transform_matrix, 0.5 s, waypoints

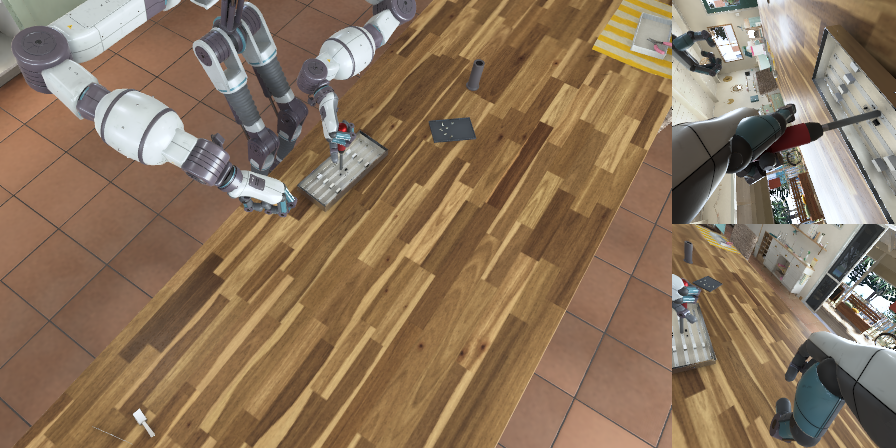R 558 -581 284, 0 0 -100, 86 51 0, 17, tips 25 32 133, 26 85 135, 9 55 93. L 574 -172 168, 88 28 -39, -31 95 -3, 0, tips 84 -118 98, 31 -41 84, 7 -41 72. Base. Camera 1125 -1093 1469, -30 42 -86, 82 58 0
right matrix: -0.506 0.862 0.005 0.558 0.862 0.506 -0.001 -0.581 -0.003 0.004 -1.000 0.284; gripper: 0.017; thumb: 0.025 0.032 0.133; index: 0.026 0.085 0.135; middle: 0.009 0.055 0.093
left matrix: -0.359 -0.312 0.879 0.574 -0.151 0.949 0.276 -0.172 -0.921 -0.033 -0.388 0.168; gripper: 0.000; thumb: 0.084 -0.118 0.098; index: 0.031 -0.041 0.084; middle: 0.007 -0.041 0.072
base: 0.000 0.000 0.000

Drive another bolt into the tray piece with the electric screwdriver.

right matrix: -0.507 0.862 0.004 0.558 0.862 0.507 0.000 -0.581 -0.002 0.003 -1.000 0.284; middle: 0.009 0.054 0.093
left matrix: -0.547 -0.299 0.782 0.607 -0.032 0.941 0.337 -0.193 -0.836 0.160 -0.524 0.157; thumb: 0.083 -0.117 0.099; index: 0.032 -0.042 0.079; middle: 0.007 -0.047 0.070
